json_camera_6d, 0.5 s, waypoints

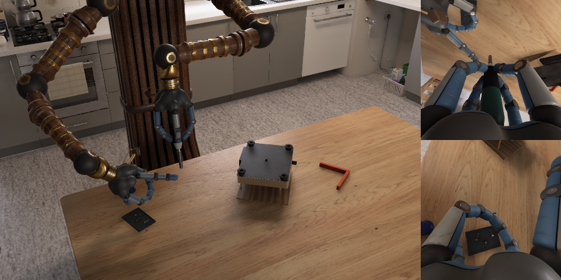R -216 193 1558, 71 42 57, -1 82 -58, 0, tips 0 -8 162, 141 0 162, 0 7 163, -137 0 165. L -117 -14 1474, 10 92 38, -18 -36 92, 25, tips 0 22 178, 23 -1 178, 0 -23 178, -22 -1 178. Base. Camera 1832, -4 -86 -51
{"right": {"position": [-0.216, 0.193, 1.558], "rotation": [0.708, -0.403, -0.580, -0.010, 0.815, -0.579], "gripper": 0.000, "thumb": [0.000, -0.008, 0.162], "index": [0.141, 0.000, 0.162], "middle": [0.000, 0.007, 0.163], "ring": [-0.137, 0.000, 0.165]}, "left": {"position": [-0.117, -0.014, 1.474], "rotation": [-0.980, 0.155, -0.127, -0.175, -0.357, 0.917], "gripper": 0.025, "thumb": [0.000, 0.022, 0.178], "index": [0.023, -0.001, 0.178], "middle": [0.000, -0.023, 0.178], "ring": [-0.022, -0.001, 0.178]}, "base": [0.000, 0.000, 0.000]}

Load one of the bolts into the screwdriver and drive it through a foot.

{"right": {"position": [-0.163, 0.152, 1.534], "rotation": [0.277, -0.739, -0.614, 0.325, 0.674, -0.664], "gripper": 0.000, "thumb": [0.000, -0.004, 0.159], "index": [0.141, 0.000, 0.162], "middle": [0.001, 0.005, 0.162], "ring": [-0.137, 0.000, 0.165]}, "left": {"position": [-0.117, -0.015, 1.474], "rotation": [-0.980, 0.155, -0.127, -0.175, -0.357, 0.917], "gripper": 0.011, "thumb": [0.001, 0.001, 0.165], "index": [-0.011, -0.004, 0.155], "middle": [-0.001, 0.014, 0.152], "ring": [0.013, -0.001, 0.154]}, "base": [0.000, 0.000, 0.000]}
